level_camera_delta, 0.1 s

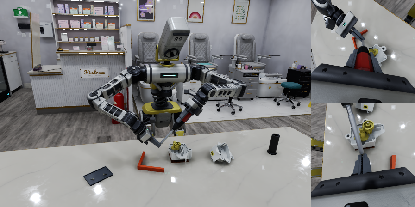R 21 557 909, 68 72 13, 20 0 -98, 3. L 134 434 933, -63 76 -13, 55 56 62, 34. Base. Camera 645, 1 34 94, 100 -1 0

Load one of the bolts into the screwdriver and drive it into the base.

R502497501500500500497 L500499500500500500490 B500500500
